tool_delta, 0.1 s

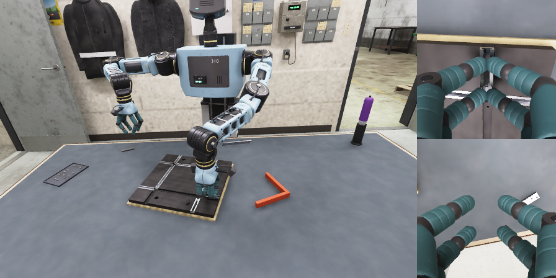R -371 405 907, 1 100 0, -97 1 26, 22, tips 19 -19 131, 19 19 131, -19 19 131, -19 -19 131. L -22 502 572, 4 99 13, -28 14 -95, 0, tips 19 7 129, 19 -7 129, -19 -7 128, -19 7 128. Base. Camera 548, -2 46 89, 100 5 0

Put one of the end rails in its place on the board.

R500500500500500500501t500500500i500500500m500500500r500499500 L500499501t500491496i500515492m500514493r500485492 B500500500
